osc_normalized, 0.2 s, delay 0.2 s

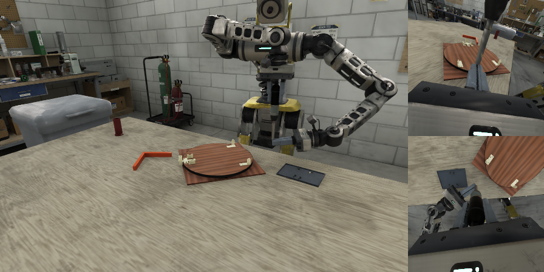R 394 120 270, 0 1 -100, 0 -100 -1, 30. L 392 131 97, 31 -94 -16, -95 -32 0, 2. Base. Camera 1280 328 481, -80 -47 -37, -49 87 -4

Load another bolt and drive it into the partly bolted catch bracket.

[0.002, 0.003, 0.006, 0.000, 0.000, 0.000, 0.62, 0.000, 0.000, 0.000, 0.000, 0.000, 0.000, 1.00, 0.000, 0.000, 0.000]
